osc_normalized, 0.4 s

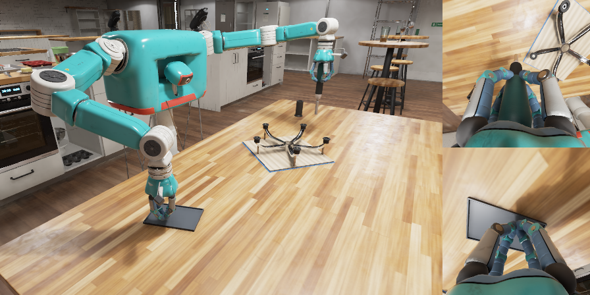R 451 -454 31, -1 0 -100, -100 5 1, 0, tips 0 -5 124, 6 0 124, 0 6 124, -6 0 124. L 593 401 277, 4 -2 -100, 53 -85 4, 24, tips 0 16 122, 15 0 122, 0 -22 122, -22 0 122. Base. Camera 930 -887 512, -51 76 -41, 83 56 0

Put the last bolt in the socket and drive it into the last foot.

[-0.102, 0.105, -0.002, 0.000, 0.000, 0.000, 0.68, 0.000, -0.143, 0.041, 0.171, 0.000, 0.062, 0.000, 0.171, 0.056, -0.171, 0.000, 0.062, 0.000, 0.000, 0.000, 0.000, 0.000, 0.000, 0.85, 0.000, 0.000, 0.000, 0.000, 0.000, 0.000, 0.000, 0.006, -0.006, 0.000, 0.000, 0.000, 0.000, 0.000, 0.000]
